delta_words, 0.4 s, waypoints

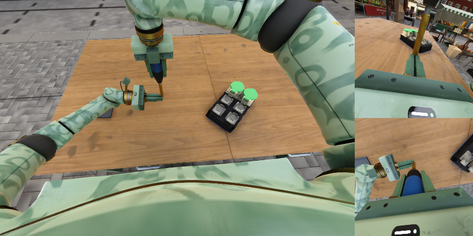R -69 307 338, 0 100 2, 100 0 9, 36. L -80 449 336, 99 11 9, 9 0 -100, 3. Base. Camera 560, 0 89 45, 100 0 0

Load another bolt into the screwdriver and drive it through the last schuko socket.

R left 2 up 4 tipaway 0 close 10 L right 1 up 1 away 1 tipaway 0 close 3 B500501500
